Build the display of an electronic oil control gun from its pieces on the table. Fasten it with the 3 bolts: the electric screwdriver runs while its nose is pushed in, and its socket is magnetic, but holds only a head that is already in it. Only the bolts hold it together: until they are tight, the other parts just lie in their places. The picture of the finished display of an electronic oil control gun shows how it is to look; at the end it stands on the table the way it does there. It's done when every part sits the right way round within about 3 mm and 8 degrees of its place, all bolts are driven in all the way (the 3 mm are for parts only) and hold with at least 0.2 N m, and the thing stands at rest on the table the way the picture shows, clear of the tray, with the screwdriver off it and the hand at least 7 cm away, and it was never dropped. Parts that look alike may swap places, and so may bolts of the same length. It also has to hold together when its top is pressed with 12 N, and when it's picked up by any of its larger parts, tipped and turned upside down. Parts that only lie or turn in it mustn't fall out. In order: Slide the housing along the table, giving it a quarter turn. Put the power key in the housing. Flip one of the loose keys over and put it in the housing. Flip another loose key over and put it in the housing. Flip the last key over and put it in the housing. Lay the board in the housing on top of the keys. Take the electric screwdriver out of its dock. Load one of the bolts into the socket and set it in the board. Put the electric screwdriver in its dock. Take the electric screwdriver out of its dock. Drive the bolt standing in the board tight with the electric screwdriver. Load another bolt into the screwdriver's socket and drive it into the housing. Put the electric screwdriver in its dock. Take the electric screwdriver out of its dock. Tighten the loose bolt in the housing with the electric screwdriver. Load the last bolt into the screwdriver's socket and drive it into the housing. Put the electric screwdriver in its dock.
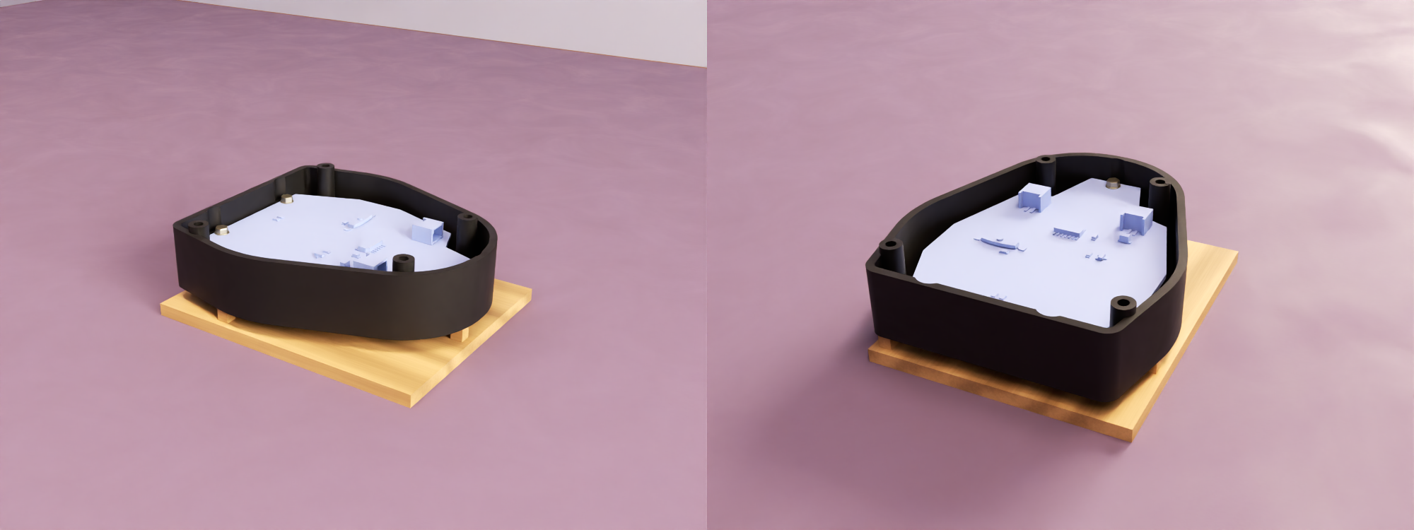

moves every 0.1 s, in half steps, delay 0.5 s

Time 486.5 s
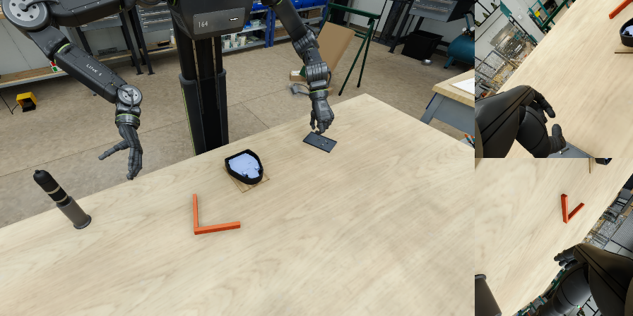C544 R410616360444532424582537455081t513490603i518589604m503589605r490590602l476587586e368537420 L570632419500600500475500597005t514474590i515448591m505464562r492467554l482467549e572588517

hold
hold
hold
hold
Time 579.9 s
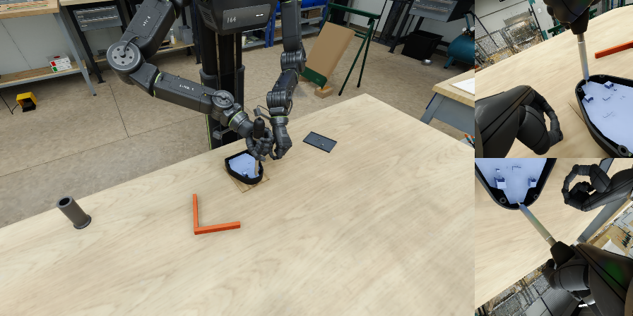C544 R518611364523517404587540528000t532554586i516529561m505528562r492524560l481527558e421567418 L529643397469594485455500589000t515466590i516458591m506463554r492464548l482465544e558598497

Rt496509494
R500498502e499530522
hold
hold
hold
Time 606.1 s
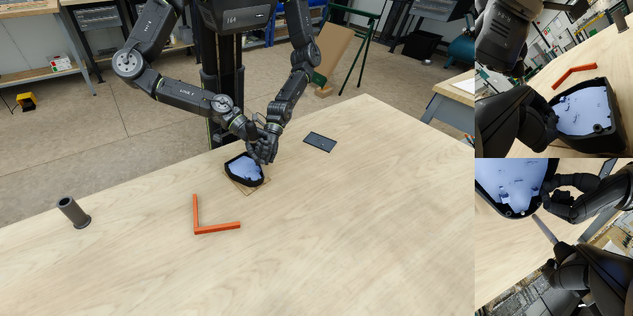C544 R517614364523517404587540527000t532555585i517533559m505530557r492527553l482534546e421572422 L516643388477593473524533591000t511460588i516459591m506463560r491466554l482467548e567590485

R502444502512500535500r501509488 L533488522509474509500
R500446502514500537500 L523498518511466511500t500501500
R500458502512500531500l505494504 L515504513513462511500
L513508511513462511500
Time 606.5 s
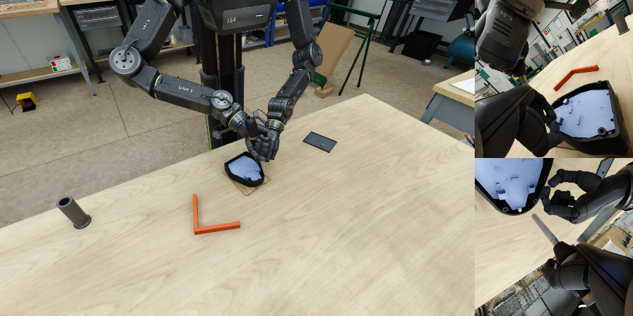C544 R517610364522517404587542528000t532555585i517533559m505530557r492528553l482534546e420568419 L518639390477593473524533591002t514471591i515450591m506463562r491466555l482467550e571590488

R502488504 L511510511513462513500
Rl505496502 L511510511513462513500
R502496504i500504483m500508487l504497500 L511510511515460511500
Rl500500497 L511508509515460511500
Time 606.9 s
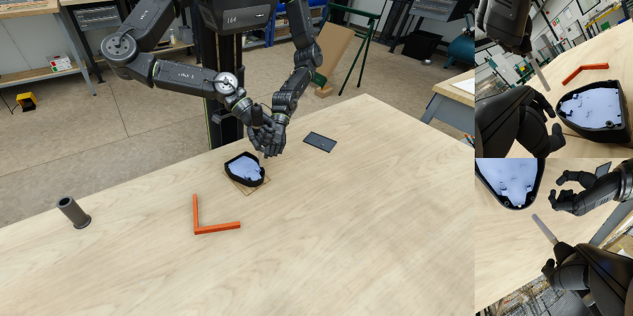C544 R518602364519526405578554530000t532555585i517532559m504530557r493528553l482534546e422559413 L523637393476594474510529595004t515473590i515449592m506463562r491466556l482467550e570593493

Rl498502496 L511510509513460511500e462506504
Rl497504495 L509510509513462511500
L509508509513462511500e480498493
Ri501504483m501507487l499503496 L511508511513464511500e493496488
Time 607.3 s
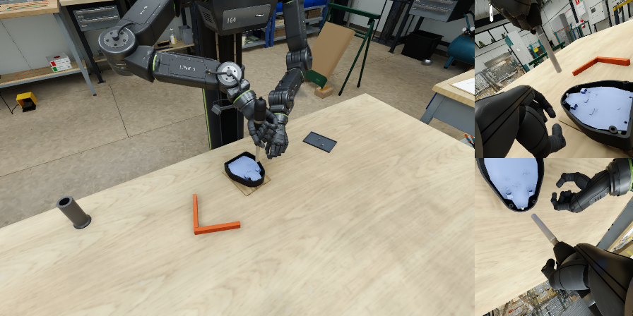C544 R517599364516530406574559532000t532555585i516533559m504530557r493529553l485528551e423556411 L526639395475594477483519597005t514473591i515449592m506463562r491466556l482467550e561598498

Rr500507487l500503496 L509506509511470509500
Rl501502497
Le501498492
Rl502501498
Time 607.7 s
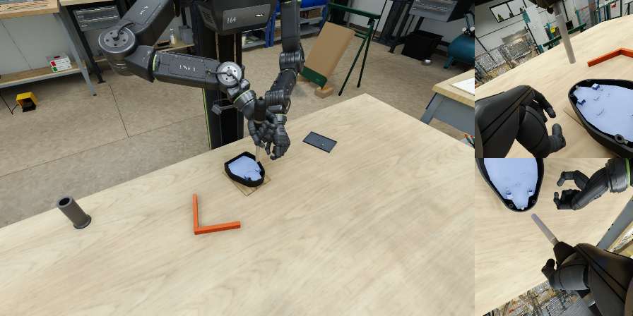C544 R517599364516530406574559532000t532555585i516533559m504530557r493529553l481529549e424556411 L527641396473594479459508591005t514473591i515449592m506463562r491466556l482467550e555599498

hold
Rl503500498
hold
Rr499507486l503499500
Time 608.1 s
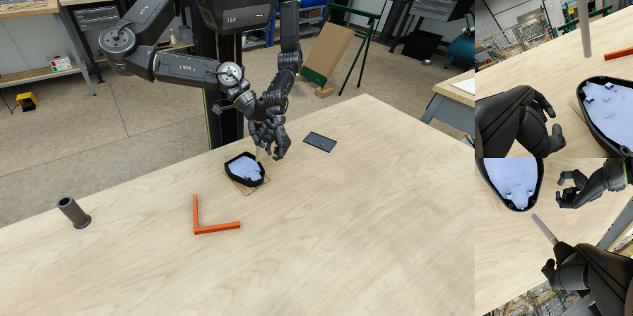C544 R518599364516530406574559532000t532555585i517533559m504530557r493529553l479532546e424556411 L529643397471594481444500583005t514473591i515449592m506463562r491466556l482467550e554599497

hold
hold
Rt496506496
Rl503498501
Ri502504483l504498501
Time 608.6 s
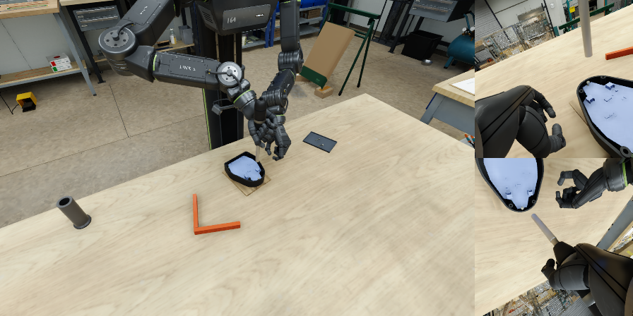C544 R517599364516530406574559532000t532555585i517532559m504530557r493529553l480533544e424556411 L529643397472594481444500583005t514473591i515449592m506463562r491466556l482467550e555599497

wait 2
Rl504498502
hold
Rl505498502
Rr498507485
hold
Rl506498502
hold
Rm501508488
Rt497507497l505497502
hold
Rr498507485l505496502
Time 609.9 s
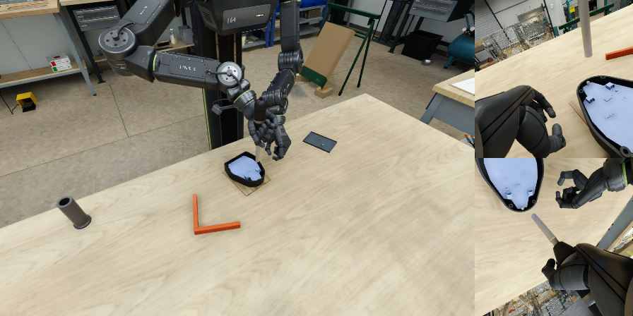C544 R517599364516530406574559532000t532555585i517532559m505530557r492528553l482534546e424556411 L529643397472594481444500583005t514473591i515449592m506463562r491466556l482467550e555599497

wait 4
Rt496508495l505495503
Rr497507485l504495503
hold
hold
hold
Rl505495504
hold
Rr498507485
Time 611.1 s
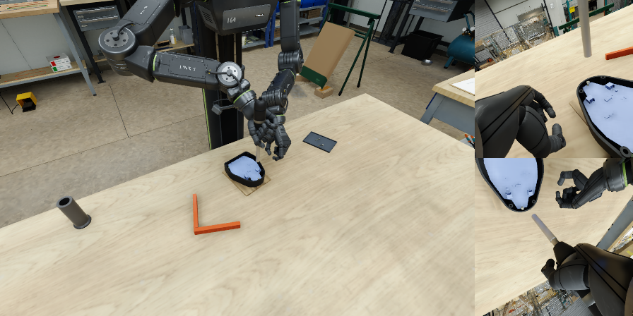C544 R517599364516530406574559532000t532555586i517532559m505530557r492528553l482533546e424556411 L529643397472594481444500583005t514473591i515449592m506463562r491466556l482467550e555599497

Rl505494504
hold
hold
Ri501504484r499507485l506494504
Rl505494504
Rl506494504
Rl505494504
hold
Rt496508495
Rl506494504
Rl505494504
Rr499507484l506494504
Rl505494504
Rl506494504
Rl505494504
hold
hold
hold
hold
Ri500504484
Rr500507484
hold
hold
hold
hold
Rl506495505
Rl505494505
Rl506495505
Rl505494505
Rl506495505
Rl505494505
hold
hold
Rl506495505
Rl505494505
Rl506495505
Rl505494505
hold
hold
Rl506495505
Rr501507484l505494505
Rl506495505
Rl505494505
hold
Rm500508488
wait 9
Ri499504484
hold
hold
hold
hold
hold
hold
Rm500508489
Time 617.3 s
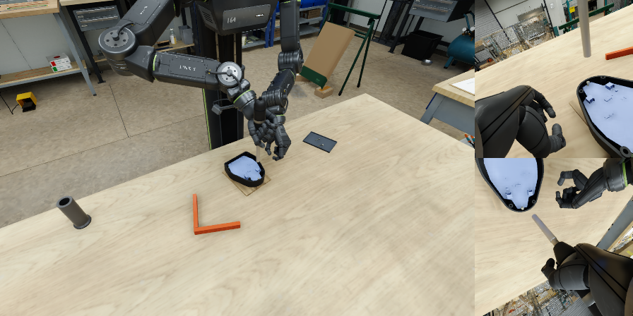C544 R517599364516530406574559532000t532555585i517532559m505530557r492528553l482533546e424556411 L529643397472594481444500583005t514473591i515449592m506463562r491466556l482467550e555599497

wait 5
R490496501502502500500
R462494496502510500500r502508484
R433490490502518502500
R405488482500526502500l502499499
R389488479500528502500l499503496
R383488476500530500500l498504496
R381488478500532500500l498503496
R381488478500532500500i500504484l500502496
R381488478500532502500l500502497
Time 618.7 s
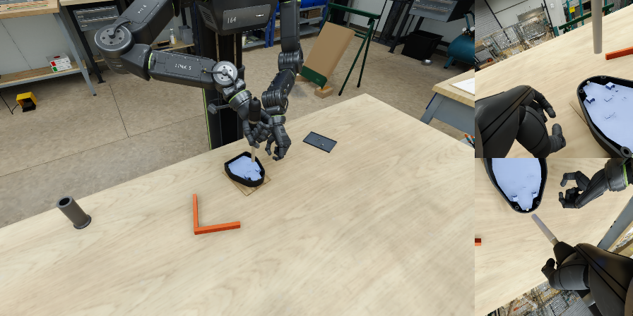C544 R510598362510530405576559527000t532555585i517532559m504530557r492529553l484527551e417553413 L529643397472594481444500583005t514473591i515449592m506463562r491466556l482467550e555599497

R383488476502532502500l501501497
R383488476502532502500l501502497
R383486476500534500500l502501498
R381486476500534500500
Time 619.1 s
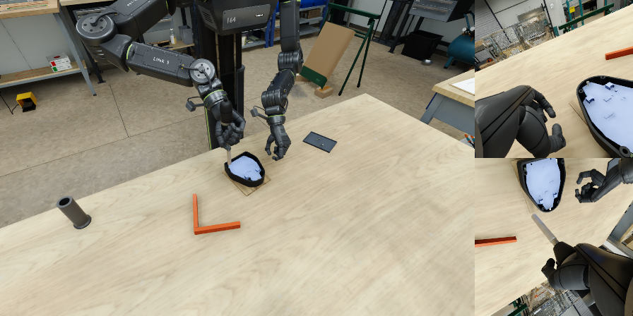C544 R491597358495530405579559514000t532555585i517532559m504530557r492529553l481530548e408548418 L529643397472594481444500583005t514473591i515449592m506463562r491466556l482467550e555599497

R381486476500532500500
R381486476502532502500
R383486476500532502500i501504484
R385484477500532502500l503500498
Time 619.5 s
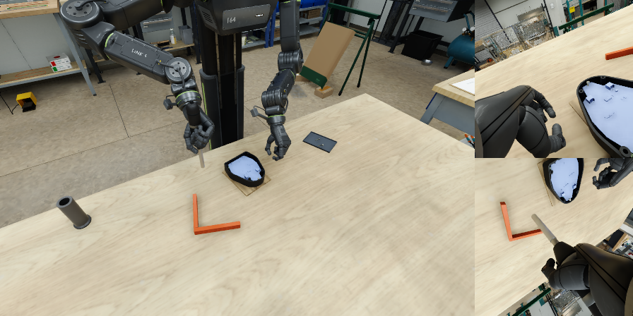C544 R466595353474531408580560497000t532555585i517532558m504530557r492529553l480532546e398539426 L529643397472594481444500583005t514473591i515449592m506463562r491466556l482467550e555599497

R385484477500532500500m500508488
R383486476502532500500
R383490476502532500500
R381494474500532500500l504500498
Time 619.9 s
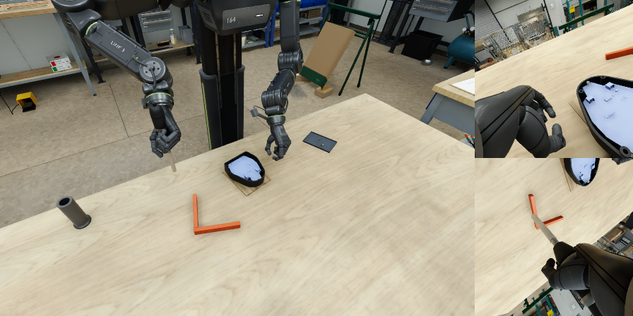C544 R444593348456530415578560481000t532555585i517532558m504530557r492529553l480532546e393532431 L529643397472594481444500583005t514473591i515449592m506463562r491466556l482467550e555599497

R381498476500532500500
R381502476500532500500
R379502476500532502500
R381502476500532502500
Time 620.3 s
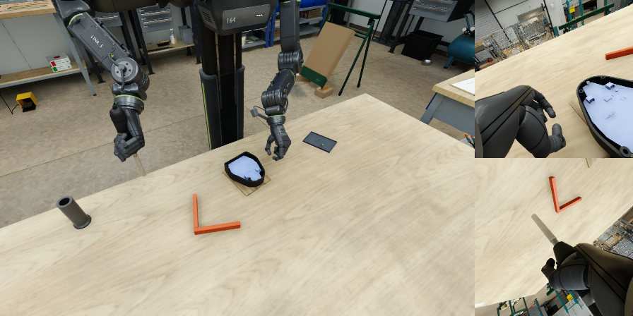C544 R422591343441531426573560467000t532555585i517532558m505530557r492529553l480532546e390528434 L529643397472594481444500583005t514473591i515449592m506463562r491466556l482467550e555599497

R383502476500532500500l504499498
R391504477500528500500
R407508482500524500500l505499499
R431514490502518500500
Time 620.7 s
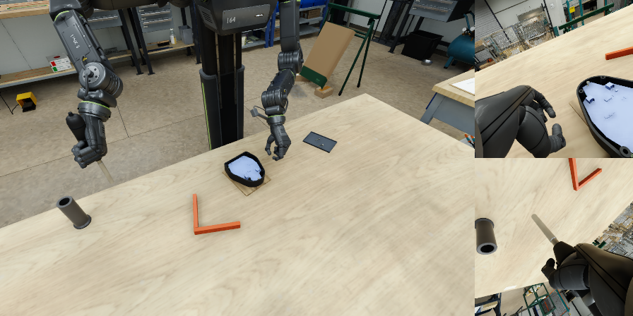C544 R400592339427530439565560453000t532555585i517532558m505530557r492529553l480532546e390528435 L529643397472594481444500583005t514473591i515449592m506463562r491466556l482467550e555599497

R460522495500512500500
R486524501r501507484
R500516504l505499498
R504506504
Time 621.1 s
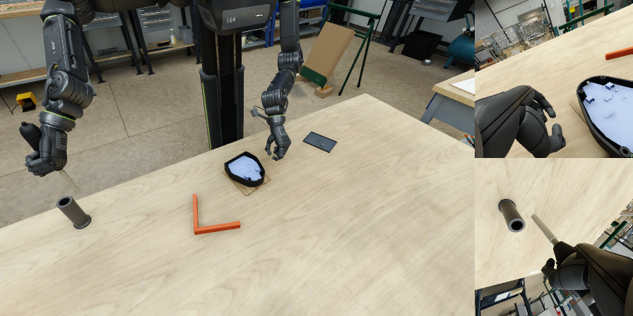C544 R379593334417530453554560442000t532555585i517532558m505530557r492529553l481532546e392531432 L529643397472594481444500583005t514473591i515449592m506463562r491466556l482467550e555599497

hold
hold
hold
hold
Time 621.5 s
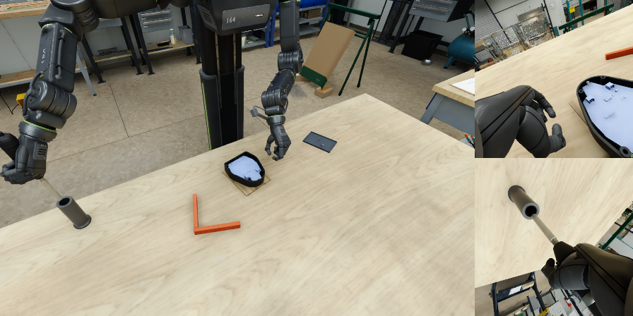C544 R371597333414530459550561438000t532555585i517532558m505530557r492529553l481532546e393534430 L529643397472594481444500583005t514473591i515449592m506463562r491466556l482467550e555599497

hold
Rr500507484l505498498
R502496504500500498500m500507488
Rl505498499
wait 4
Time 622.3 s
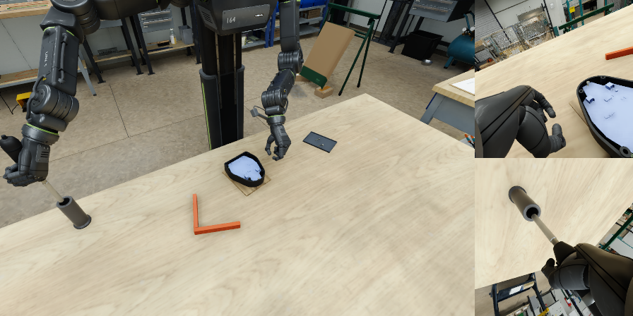C544 R371598333414530459550561438000t532555585i517532558m505530557r492529553l481532546e393535430 L529643397472594481444500583005t514473591i515449592m506463562r491466556l482467550e555599497

Rl504497499
R502498504
R502506506
R502516506
R502524506l504497500
R502532504498500500500
R502544504
R502554504
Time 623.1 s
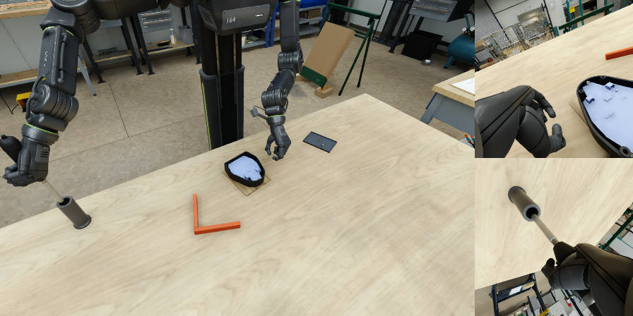C544 R371598333414530459550560438000t532555585i517532558m505530557r492528553l481532546e393535430 L529643397472594481444500583005t514473591i515449592m506463562r491466556l482467550e555599497

R502560506e523534479
R502562506m501507487
R504556504
R504546504
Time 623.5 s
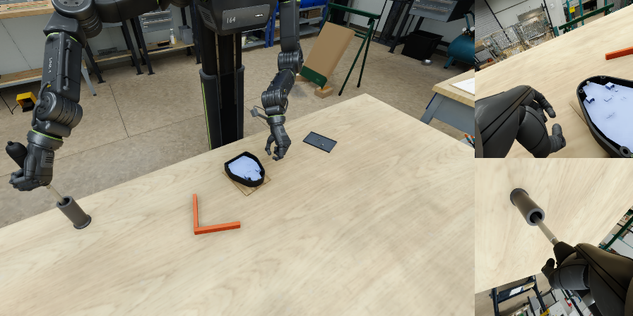C544 R371605333414530459550560438000t532555585i517532558m504530557r492528553l481532546e395538429 L529643397472594481444500583005t514473591i515449592m506463562r491466556l482467550e555599497

R502526504r499507484
hold
Rl504497499
hold
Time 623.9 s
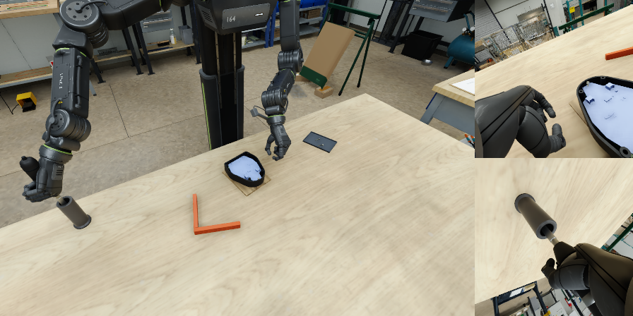C544 R371616333414529459550560438000t532555585i517532558m505530557r492528553l481532547e399544426 L529643397472594481445500583005t514473591i515449592m506463562r491466556l482467550e555598497

hold
hold
hold
Rl503498498
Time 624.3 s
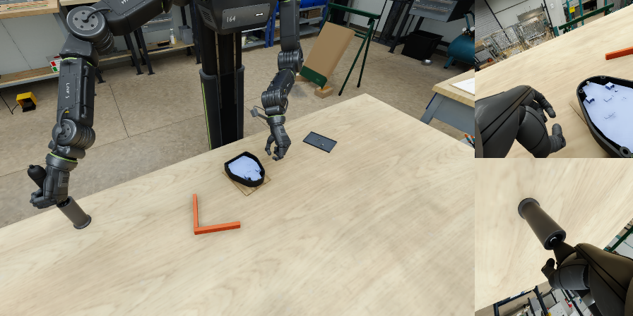C544 R371620333414530459550560438000t532555585i517532558m505530557r492528553l481532547e401547425 L529643397472594481444500583005t514473591i515449592m506463562r491466556l482467550e555598497

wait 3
R502500504
R504504504
R504508504
R504508504
R502508504
R502508504
R502508504
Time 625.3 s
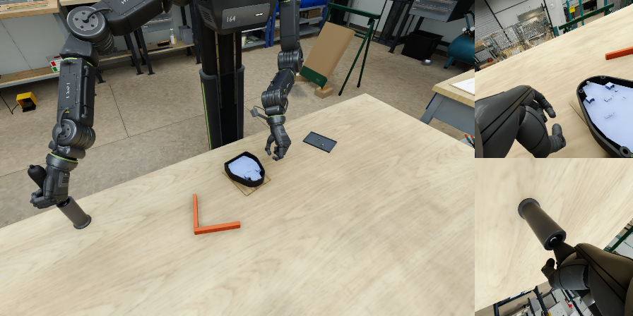C544 R371620333414530459550560438000t532555585i517532558m505530557r492528553l481532547e401547425 L529643397472594481444500583005t514473591i515449592m506463562r491466556l482467550e555598497

R502510504
R502510504
R502496502
R500492502
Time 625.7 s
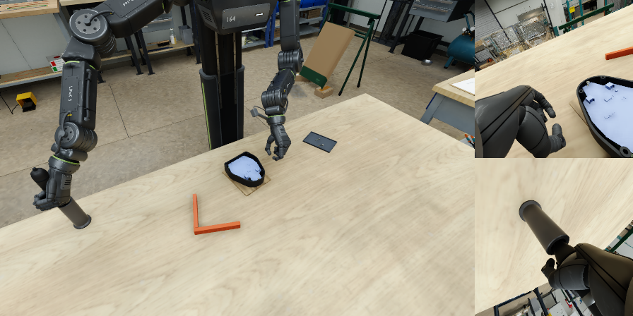C544 R372623333414530459550560438000t532555585i517532558m505530557r492528553l481532547e402549424 L529643397472594481444500583005t514473591i515449592m506463562r491466556l482467550e555598497

hold
Rl503498497
hold
hold
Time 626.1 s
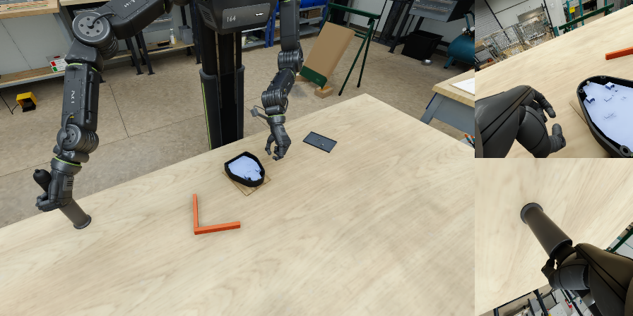C544 R372624333414530459551560438000t532555585i517531558m505530557r492528553l481532547e403550424 L529642397472594481444500583005t514473591i515449592m506463562r491466556l482467550e555598497

Ri500505484
Rt499500500i500502497m500501499r500501498l500500499
Rt498497503i500500502m500501500
Rt495484514i500501524m500501512r500499505l500498501
Rt492466519i501521543m500520538r499507530l501496516
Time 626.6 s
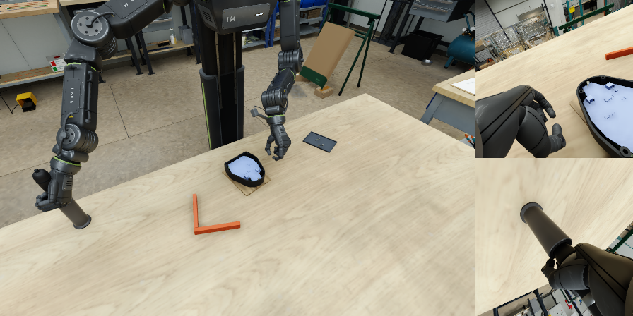C544 R372624333414530459550560438000t532555585i517531558m505530557r492528553l481532547e402550424 L529643397472594481444500583005t514473591i515449592m506463562r491466556l482467550e555598497

Rt484450514i502548541m499543545r497533547l499511538
Rt486459506i503553521m499552532r498554540l495542541
Rt489474499i501536502m499535510r499553518l493558521
Rt494482496i499519496m500520501l497539502
Rt492487495i498510496m500511499r500513498l501517495
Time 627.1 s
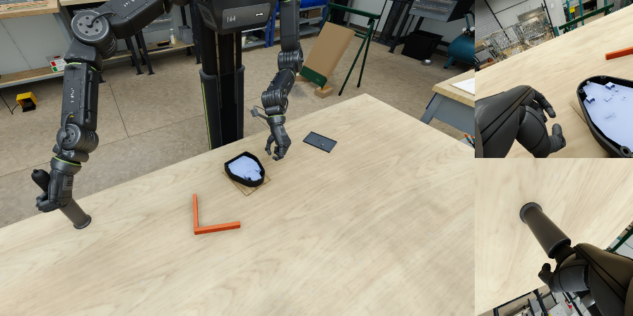C544 R372623333414530459550560438000t531536599i517533584m504532574r491527563l480530551e402550424 L529643397472594481444500583005t514473591i515449592m506463562r491466556l482467550e555598497

Rt492490496i499503499r500505499l502508496
R500498504t493494497
R505496508t496499499i500499500
R511492513
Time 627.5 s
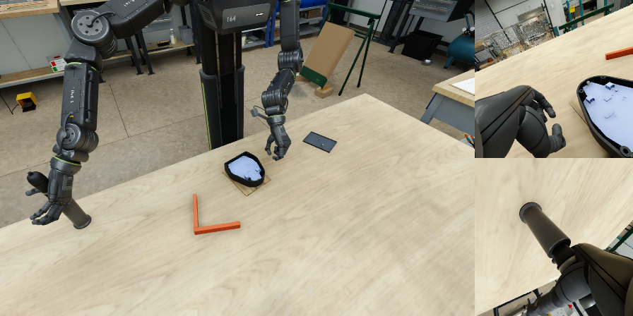C544 R372623333414530459550560438079t517493605i519587605m503583606r490585603l475580590e402550424 L529643397472594481444500583005t514473591i515449592m506463562r491466556l482467550e555598497

R517488515t500503501
R521486517t500504501
R525484520t500503501
R533482524t503503502
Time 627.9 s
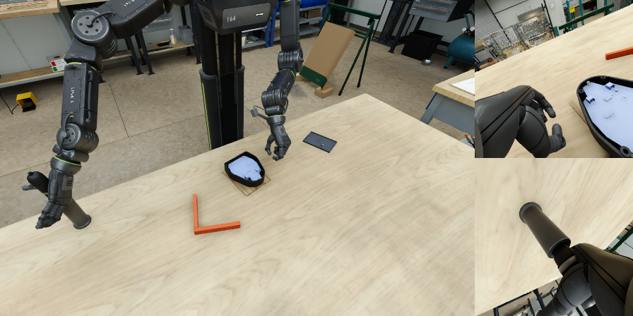C544 R372623333414530459550560438081t509483600i518588605m503590605r490590602l476588586e402550424 L529643397472594481444500583005t514473591i515449592m506463562r491466556l482467550e555598497

R542474533t503503502
R556468540t503502501
R563464546
R567464546
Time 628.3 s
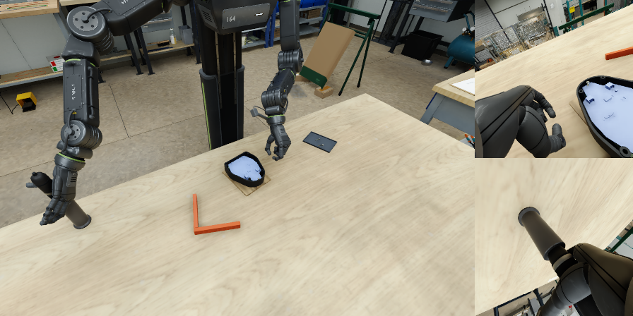C544 R375622336414530459550560438081t509487601i517586605m503590605r490590602l477588586e399546426 L529642397472594481444500583005t514473591i515449592m506463562r491466556l482467550e555598497

R559468542
R550472535
R533482522
hold
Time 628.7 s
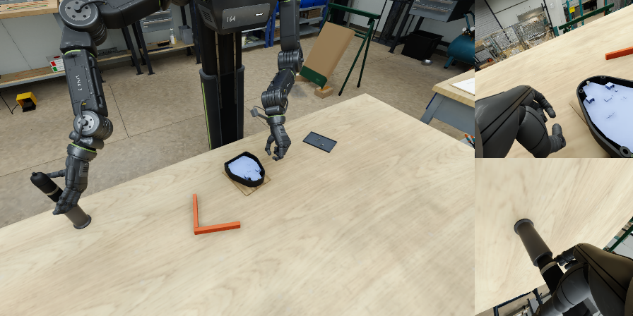C544 R384617342414530459550560438081t512490603i517586605m503590605r490590602l477588586e395540429 L529643397472594481444500583005t514473591i515449592m506463562r491466556l482467550e555598497

hold
R500498504
hold
hold
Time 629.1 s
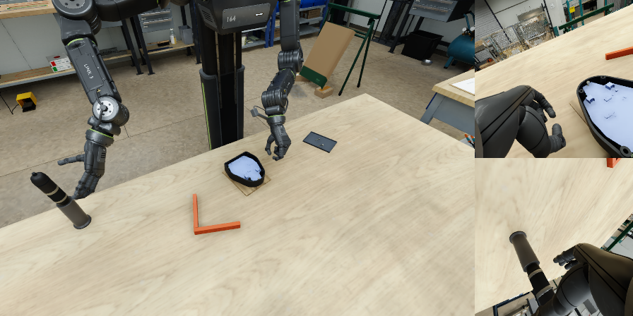C544 R393612348414530459550560438081t513490603i517586605m503590605r490590602l477588586e393536431 L529643397472594481444500583005t514473591i515449592m506463562r491466556l482467550e555598497

hold
hold
hold
hold
hold
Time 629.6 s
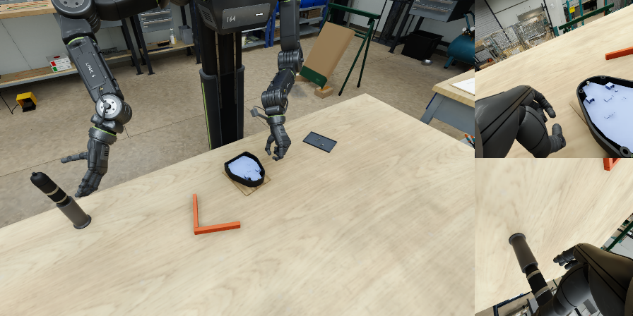C544 R394612348414530459550560438081t513490603i517586605m503590605r490590602l477588586e393536431 L529642397472594481444500583005t514473591i515449592m506463562r491466556l482467550e555598497

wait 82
R490502497492500499500
R475510490482500499500
R457520483470500500500
R445528478462500500500
R439530476460500499500
R440528474460498499500
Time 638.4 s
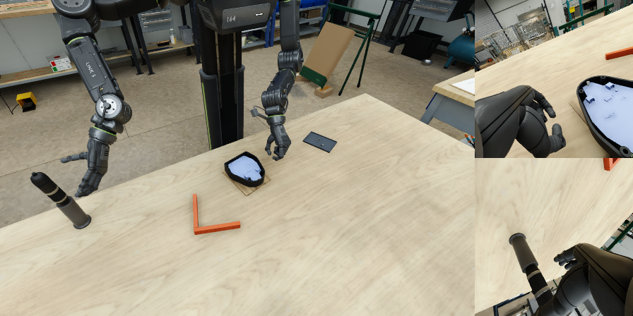C544 R393612348414530459550559437081t513490603i517588605m503590605r490590602l477588586e393536431 L529643397472594481444500583005t514473591i515449592m506463562r491466556l482467550e555598497

R447524477466498500500
R459518479476498498500
R469510480486500499500
R475506480
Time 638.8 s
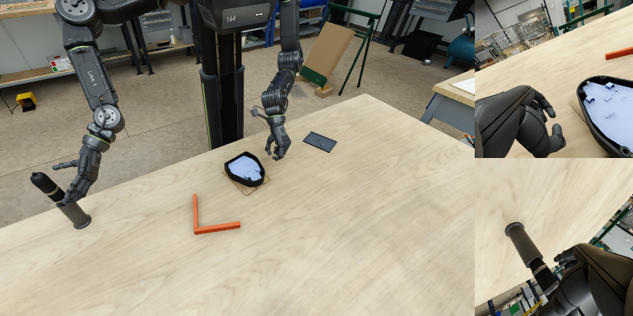C544 R384616344414521454550545426081t513490603i517588605m503590605r490590602l477588586e395541430 L529642397472594481444500583005t514473591i515449592m506463562r491466556l482467550e555598497

R477506480
R479504481
R483502487
R490500493
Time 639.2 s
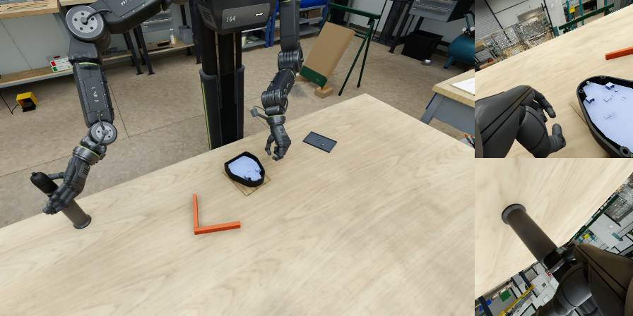C544 R376620339414514451551532420081t513490603i517588604m503590605r490590602l477588586e398549429 L529642397472594481444500583005t514473591i515449592m506463562r491466556l482467550e555598497

Ri501502499
hold
hold
hold
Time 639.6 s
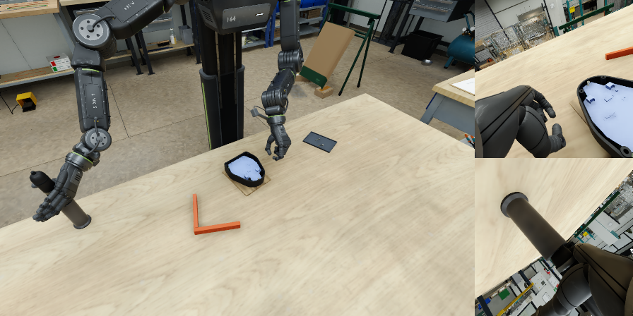C544 R373621335414514451551531420081t513490603i517588604m503590605r490590602l477588586e400553428 L529643397472594481444500583005t514473591i515449592m506463562r491466556l482467550e555598497

hold
Rt500501501i500501500
Rt504509502i500476501m500488500r500495501l500499500
Rt510532502i499451486m500462491r500474499l501486506
Rt512549493i499449460m501448467r501444476l504458501
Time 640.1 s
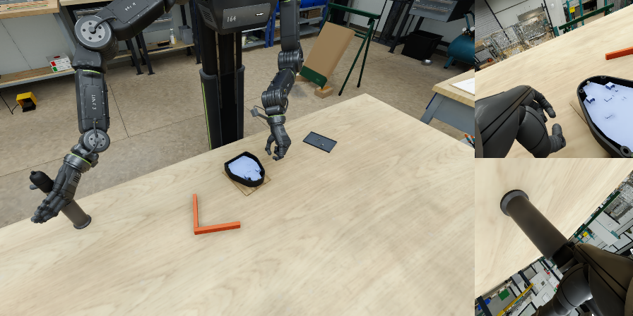C544 R373621335414514451551531420081t513490603i518587605m503590605r490590602l477588586e400553428 L529642397472594481444500583005t514473591i515449592m506463562r491466556l482467550e555598497

Rt511552482i500473451m501460451r502449454l506445479
Rt507533484i501496466r501473451l504461457
Rt503517489m500497483r500495473l500486462
Rt501508493i500504487m500500490r501500488l499500481
Ri500505486m500500489r501501487l500502484
Ri500506485m500501488r501502486l501502485
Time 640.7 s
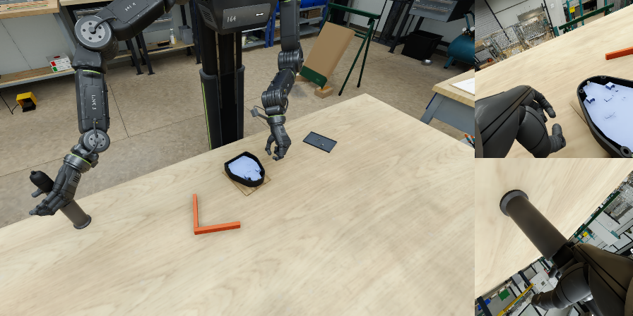C544 R373622334414514451551531420000t524528603i518534579m504542584r491545591l479557591e401553428 L529643397472594481444500583005t514473591i515449592m506463562r491466556l482467550e555598497

Rt500505497m500501487r500503485l500503482
R499490508t500505496i500507485m500502486r500503484l500504481
R499476508t500506495i500509485m500503485r500504483l500505481
R499460508t499506495i500508484m500503484r500505482l500506480
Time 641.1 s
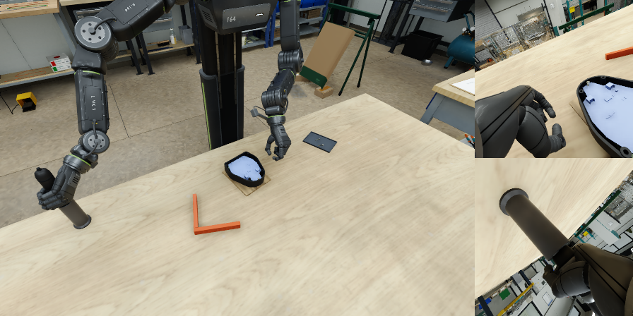C544 R372622334414514452550531419000t529549590i517532565m504533565r492530563l481530560e401553428 L529643397472594481444500583005t514473591i515449592m506463562r491466556l482467550e555598497

R500444506t499506496m500504483r500506481
R502434504t499506496i500508483l500506479
R502418500i500509484m501505482r500506481
R502402500t499506496r500506480l500506479
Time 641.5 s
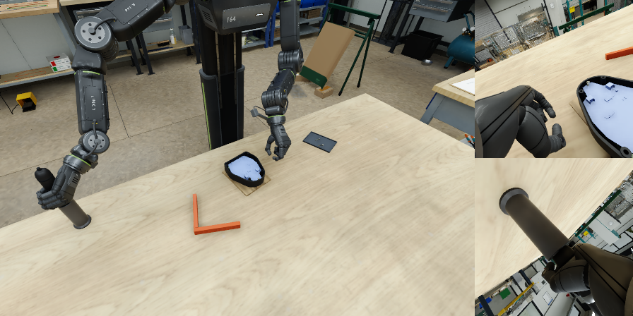C544 R372621334413514452550531419000t529552587i517531564m504532564r492529562l481530559e400552428 L529643397472594481444500583005t514473591i515449592m506463562r491466556l482467550e555598497

R500386502i500509484l500506478
R512386507500496500500t499506497m500505482r500508479
R537404516500488500500i500508483m500505481l500506477
R568432526500480500500t498507497l501506479
